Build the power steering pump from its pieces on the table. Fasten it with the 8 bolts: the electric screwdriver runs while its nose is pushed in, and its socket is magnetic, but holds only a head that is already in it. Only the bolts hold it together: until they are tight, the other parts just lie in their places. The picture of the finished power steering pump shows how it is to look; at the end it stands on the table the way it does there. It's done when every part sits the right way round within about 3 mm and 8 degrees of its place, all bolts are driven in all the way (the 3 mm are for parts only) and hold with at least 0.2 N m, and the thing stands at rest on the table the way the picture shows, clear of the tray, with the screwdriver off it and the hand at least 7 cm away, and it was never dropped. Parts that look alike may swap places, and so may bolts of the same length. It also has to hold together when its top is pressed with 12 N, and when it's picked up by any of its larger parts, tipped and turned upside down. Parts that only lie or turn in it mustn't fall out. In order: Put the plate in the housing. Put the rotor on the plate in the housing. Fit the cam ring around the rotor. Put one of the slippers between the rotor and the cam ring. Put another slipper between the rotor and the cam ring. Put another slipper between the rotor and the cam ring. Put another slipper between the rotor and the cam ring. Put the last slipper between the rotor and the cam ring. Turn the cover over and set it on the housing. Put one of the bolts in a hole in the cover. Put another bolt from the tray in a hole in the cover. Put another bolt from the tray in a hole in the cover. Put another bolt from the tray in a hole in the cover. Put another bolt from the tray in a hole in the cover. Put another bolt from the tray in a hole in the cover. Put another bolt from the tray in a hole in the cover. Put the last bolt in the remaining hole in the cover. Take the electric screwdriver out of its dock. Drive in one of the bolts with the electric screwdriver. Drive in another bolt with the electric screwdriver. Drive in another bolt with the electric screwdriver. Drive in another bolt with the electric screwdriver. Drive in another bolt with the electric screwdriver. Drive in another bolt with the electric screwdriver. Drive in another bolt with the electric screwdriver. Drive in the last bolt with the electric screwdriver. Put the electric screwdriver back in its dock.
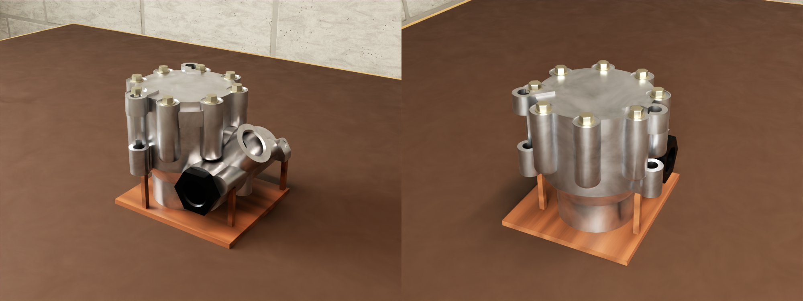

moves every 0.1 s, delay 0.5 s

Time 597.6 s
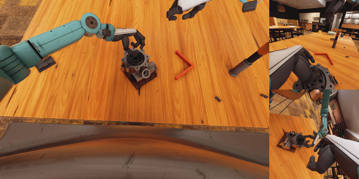C567 R538578351490593536402497481009t517530607i518564608m507544574e611539288 L507613344555569454435502424007t517469607i518438608m507457573e413572298 E503566

hold
hold
hold
hold
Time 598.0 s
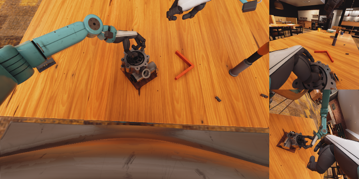C567 R538578351490593536402497481009t517530607i518564608m507544574e611539288 L507616344553571453434500425012t517472607i517434608m507456575e415572298 E503566

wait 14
L500501500
L500503500e500498502
L500505500
L500509501
L500511500
L500510500500500501500
L500506500
L500503500
hold
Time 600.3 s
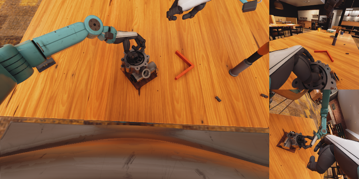C567 R538578351490593536402497481009t517530607i518564608m507544574e611539288 L507617344553571453434500425012t517472607i517434608m507456575e415572299 E503566

hold
hold
hold
hold
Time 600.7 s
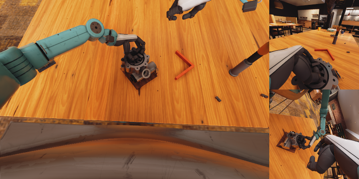C567 R538578351490593536402497481009t517530607i518564608m507544574e611539288 L507621344553571453434499425012t517472607i517434608m507456575e417573298 E503566

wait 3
Lt500496500i500503500
Lt500495500i500505500
hold
Li500505500
Lt500498500i500505500
Li500505500
Lt500498500i500505500
Li500501500
Lt500499498i500502498m499500499
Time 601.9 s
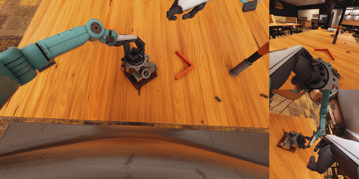C567 R538578351490593536402497481009t517530607i518564608m507544574e611539288 L506621344553571453434500425006t517468607i518438608m507456575e417573298 E503566

Lt501497497i501504497m500500497
Lt501495496i501506496
Lt501495498i501505497m500500497
Lt500494498i501506497m500500497
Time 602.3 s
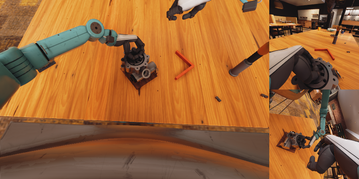C567 R538578351490593536402497481009t517530607i518564608m507544574e611539288 L506621344553571453434499425001t517466607i518443608m507456575e417573298 E503566

Lm500500497
Lm500500497
Li501507497m500500497
Lm500500497
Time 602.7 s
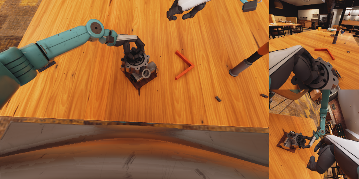C567 R538578351490593536402497481009t517530607i518564608m507544574e611539288 L506621344553571453434499425000t518465605i519444607m507456572e417573298 E503566

Lm500500497
Lt501494497m500500497
L500498500m500500497
L500495500m500499498
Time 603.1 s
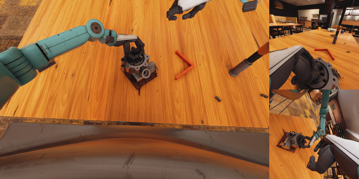C567 R538578351490593536402497481009t517530607i518564608m507544574e611539288 L506621344553571453434499425000t517465606i519444608m507456569e417574298 E503566

L500491500
L499489500
L499490500
L500493501
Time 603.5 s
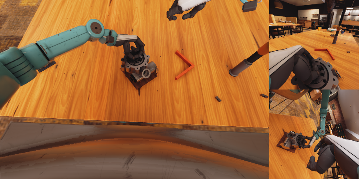C567 R538578351490593536402497481009t517530607i518564608m507544574e611539288 L507621344553571453434499425000t517465606i519444608m507456565e417574298 E503566

hold
L500499500
hold
hold
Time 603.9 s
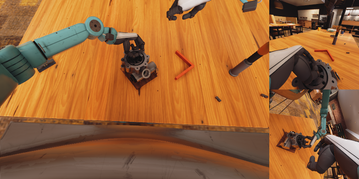C567 R538578351490593536402497481009t517530607i518564608m507544574e611539288 L507618344553571453434500425001t517465606i519444608m507455563e415572299 E503566

hold
hold
hold
hold
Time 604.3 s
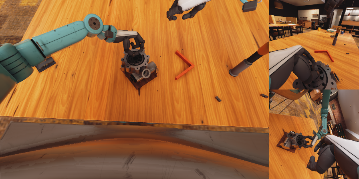C567 R538578351490593536402497481009t517530607i518564608m507544574e611539288 L506616345553571453434499425001t517465606i519444608m507455563e415571299 E503566

hold
Lt501494498
hold
hold
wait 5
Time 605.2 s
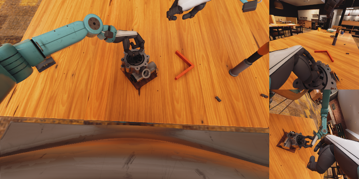C567 R538578351490593536402497481009t517530607i518564608m507544574e611539288 L506616344553571453434499425001t518465606i519444608m507455563e415571299 E503566

hold
Li502507495
hold
hold
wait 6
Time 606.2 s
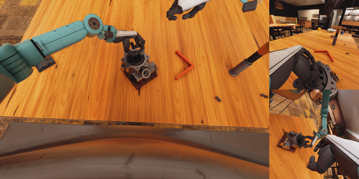C567 R538578351490593536402497481009t517530607i518564608m507544574e611539288 L506616344553571453434499425000t518465606i520445608m507455563e415571299 E503566

hold
hold
hold
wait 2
Li500506496
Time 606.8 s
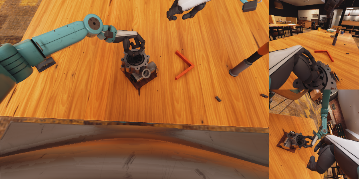C567 R538578351490593536402497481009t517530607i518564608m507544574e611539288 L506616344553571453434499425000t518465606i520445608m507455563e415571299 E503566

hold
hold
hold
hold
hold
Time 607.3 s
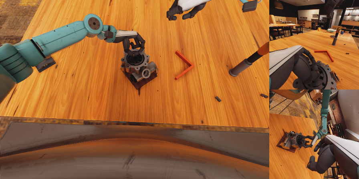C567 R538578351490593536402497481009t517530607i518564608m507544574e611539288 L506616344553571453434499425000t518465606i520445608m507455563e415571299 E503566

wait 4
L500500500501500500500t501495498i501506497
L501499500503501501500t501496498i501505497
L501499500505502502500
L501498500507502504500
L500497499510503505500
L501495499514504506500
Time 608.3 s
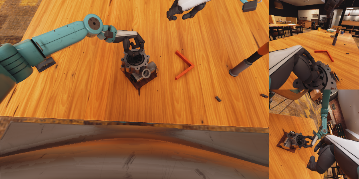C567 R538578351490593536402497481009t517530607i518564608m507544574e611539288 L506616344553571453434499425000t518465606i519445608m507455563e415571299 E503566

L501496499516505507500i501504498
L501496498516506508500
L501496498517506508500e495486505
L501496499517505507500t500497499
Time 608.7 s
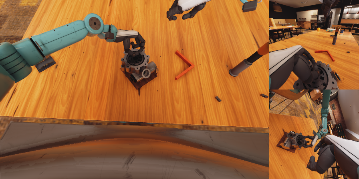C567 R538578351490593536402497481009t517530607i518564608m507544574e611539288 L507616345549576457432502426001t518465606i519445608m507455563e414570299 E503566

L501496499517505506500
L501496498517506506500
L501496498518506506500
L501497498518506506500
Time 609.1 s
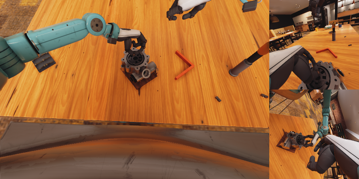C567 R538578351490593536402497481009t517530607i518564608m507544574e611539288 L506615345539588472427511433000t518465606i519444608m507455563e412566301 E503566

L501498498518505505500
L500498498518505505500
L500498499518505504500
L500499499517506504500
